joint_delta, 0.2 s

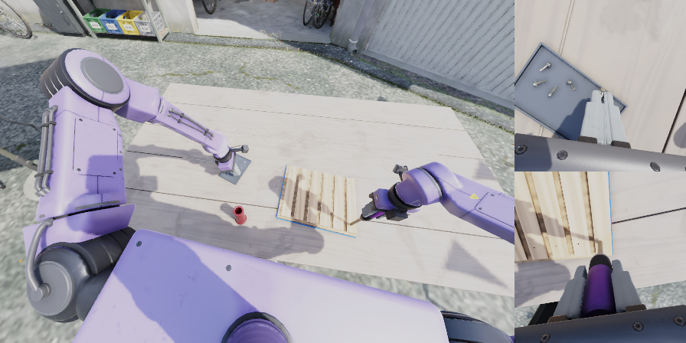R joints 159 74 9 135 67 84 21, 355 -305 929, 0 0 -100, 7 -100 0, 30. L joints 118 25 17 104 -29 -22 127, 469 193 801, 4 -27 -96, -98 -19 1, 2. Torso joints 767. Base. Camera 114 15 1466, 49 11 -86, 22 -97 0

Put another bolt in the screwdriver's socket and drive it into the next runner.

R495502497500493494504491 L336689721444537404296498
